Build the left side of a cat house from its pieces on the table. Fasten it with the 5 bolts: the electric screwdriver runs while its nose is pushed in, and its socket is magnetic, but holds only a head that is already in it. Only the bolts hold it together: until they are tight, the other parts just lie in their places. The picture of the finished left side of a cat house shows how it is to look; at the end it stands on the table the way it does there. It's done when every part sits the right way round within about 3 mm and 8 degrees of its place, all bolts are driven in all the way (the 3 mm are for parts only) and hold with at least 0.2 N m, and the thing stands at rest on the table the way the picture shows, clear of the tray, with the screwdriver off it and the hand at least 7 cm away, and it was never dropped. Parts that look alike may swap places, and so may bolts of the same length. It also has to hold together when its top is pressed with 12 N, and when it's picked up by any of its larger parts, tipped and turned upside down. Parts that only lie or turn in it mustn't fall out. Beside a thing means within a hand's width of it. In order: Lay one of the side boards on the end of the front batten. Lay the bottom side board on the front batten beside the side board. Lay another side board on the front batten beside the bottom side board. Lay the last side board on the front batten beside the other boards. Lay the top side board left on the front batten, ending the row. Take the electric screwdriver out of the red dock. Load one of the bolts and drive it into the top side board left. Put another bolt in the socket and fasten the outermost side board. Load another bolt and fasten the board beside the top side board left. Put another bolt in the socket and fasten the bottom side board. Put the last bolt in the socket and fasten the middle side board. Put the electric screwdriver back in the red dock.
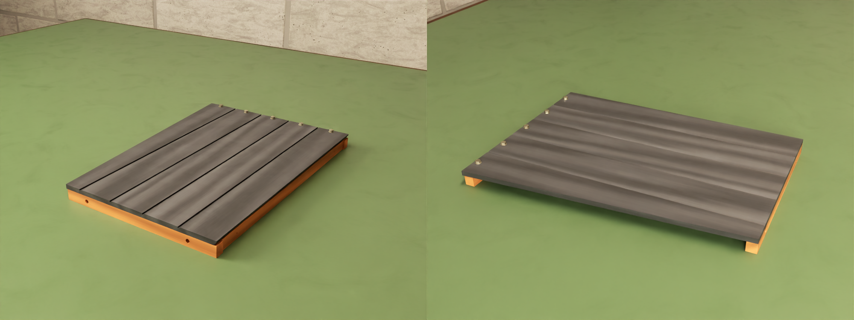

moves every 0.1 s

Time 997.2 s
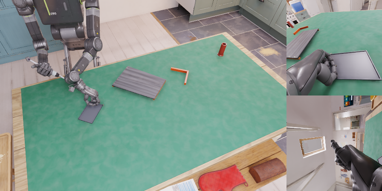C550 R365699476567427491493505400000t565595580i522540571m505538571r489535568l472543572e308744577 L422772452501594465400500497000t518459604i519446606m507455563r490457556l478459551e416719544

L500499501e505499499
L500498501t501488493
L500495502i502512493
L500491502
L500492502t502487492
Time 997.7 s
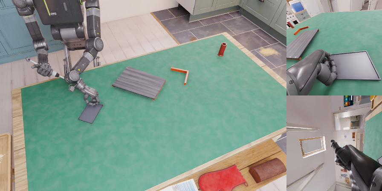C550 R365699475567427491493505400000t565595580i522540571m505538571r489535568l472543572e308744576 L421770452501594465400500497000t518459605i520447607m507455563r490457556l478459551e418720544

L500495501
hold
hold
hold
hold
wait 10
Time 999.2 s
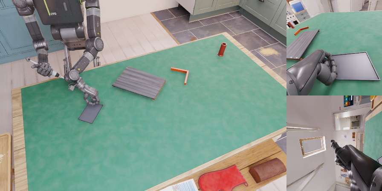C550 R365699476567427491493505400000t565595580i522540571m505538571r489535568l472543572e308744577 L421769452501594465400500497000t518459605i520447607m507455563r490457556l478459551e418720544

hold
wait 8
L500497501
L500494502499502501500
L499489502498505502500e513504506
L499482503497512503500
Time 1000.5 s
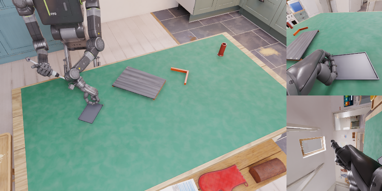C550 R365699476567427491493505400000t565595580i522540571m505538571r489535568l472543572e308744577 L421767452499593464400499500000t518459605i520447607m507455563r490457556l478459551e420721545

L498477505495518504500
L496478510494523506500
L493481513493526507500
L491486515492528508500
L489491516492529509500t503487491e537509533
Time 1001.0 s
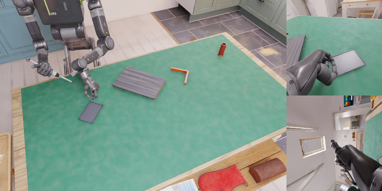C550 R365699476567427491493505400000t565595580i522540571m505538571r489535568l472543572e308744577 L417758456475588460408491539000t518459605i520447607m507455563r490457556l478459551e436728558

L488495519492528509500
L486498521493528509500
L484502524493528510500
L483503525493528510500
L482505526493527511500e532492526
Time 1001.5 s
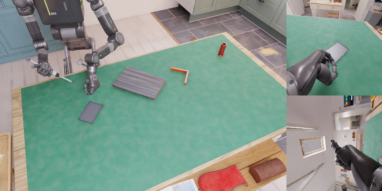C550 R365699476567427491493505400000t565595580i522540571m505538571r489535568l472543572e308744576 L409757467444577470439486578000t519459605i520447607m507455563r490457556l478459551e452729574

L481505526493527511500
L480505525494527512500
L481502521494527512500
L482498514495526512500
L485494508495522511500
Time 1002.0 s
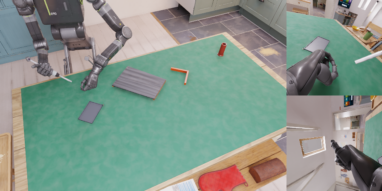C550 R365699476567427491493505400000t565595580i522540571m505538571r489535568l472543572e308744577 L397758479421562495484488598000t519459605i520447607m507455563r490457556l478459551e466721578

L489492502496516508500
L493493500498510505500
L496495499
L498498500500502501500
L499499500
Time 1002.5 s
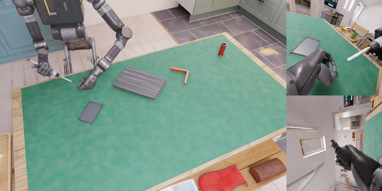C550 R365699476567427491493505400000t565595580i522540571m505538571r489535568l472543572e308744577 L394755480417555506501491600000t519459605i520447607m507455563r490457556l478459551e466720575

hold
hold
hold
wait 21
L498498500496496499500
L496496500492491498500
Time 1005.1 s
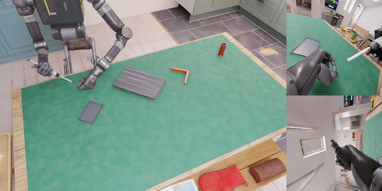C550 R365699476567427491493505400000t565595580i522540571m505538571r489535568l472543572e308744577 L394755480417556502498494600000t519459605i520447607m507455563r490457556l478459551e466720575

L493494502487487498500
L490491502483484498500e478530533
L489490503481482498500
L489491503481480497500
L491491502483481497500i501511493
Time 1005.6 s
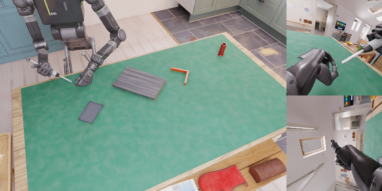C550 R365699476567427491493505400000t565595580i522540571m505538571r489535568l472543572e308744577 L390751479424553462470523593000t519459605i520447607m507455563r490457556l478459551e453734591

L492493501489487498500
L495494500494493499500
hold
L499499500
hold
hold
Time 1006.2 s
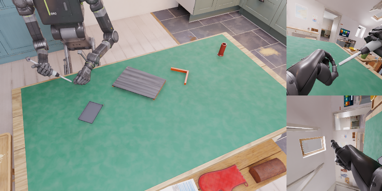C550 R365699476567427491493505400000t565595580i522540571m505538571r489535568l472543572e308744577 L389749479429551451462531587000t519459605i520447607m507455563r490457556l478459551e438741599

hold
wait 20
L497499499
L494498497500501501500
L493497497t503486490
L494496498
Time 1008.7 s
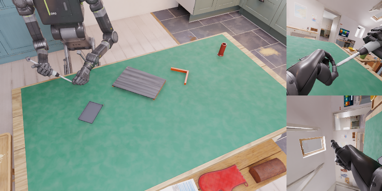C550 R365699476567427491493505400000t565595580i522540571m505538571r489535568l472543572e308744577 L387748478428550452463530588000t519459605i520447607m507455563r490457556l478459551e437742598

L496497500
L497497500499500500500
L497497500
hold
hold
L498498500
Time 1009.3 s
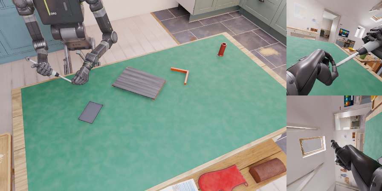C550 R365699476568427492493505400000t565595580i522540571m505538571r489535568l472543572e307744576 L386748478428550452463531588000t520459605i520447607m507455563r490457556l478459551e436742598

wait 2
L499497500
L501497500500500500500
hold
L500499499
L498500499
